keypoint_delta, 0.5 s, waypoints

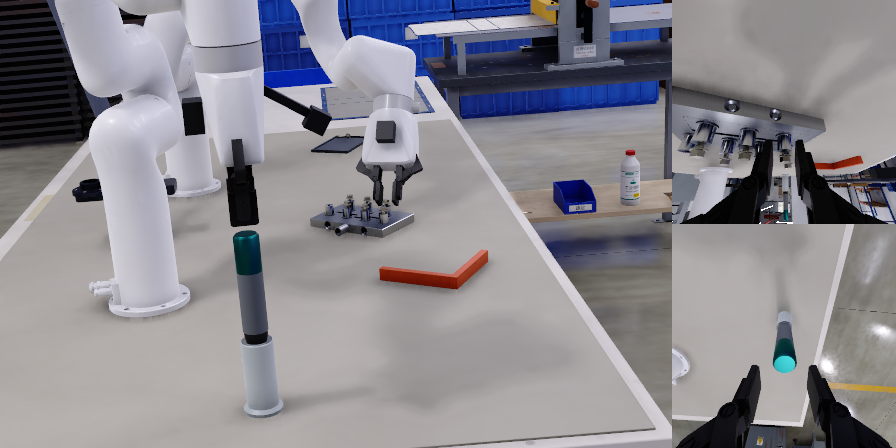R -131 323 1148, 0 100 0, 12 0 -99, 50. L 56 532 1871, -14 83 -53, 96 -1 -26, 23. Camera 588, -2 30 95, 100 7 0

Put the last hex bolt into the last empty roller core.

R501500500 L500484504494499500503499497
